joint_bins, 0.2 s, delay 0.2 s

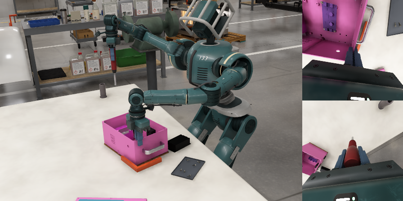R joints 132 64 -103 93 -71 112 64, 416 -379 328, 2 0 -100, -56 -83 -1, 34. L joints 88 29 -85 58 -92 92 -145, 601 225 113, 0 -2 -100, -10 100 -2, 3. Torso joints 299. Base. Camera 1201 1392 833, -46 -80 -38, -86 51 -5

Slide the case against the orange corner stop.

128 128 128 128 128 128 128 1 128 130 128 129 128 128 127 0 128 128 128 128
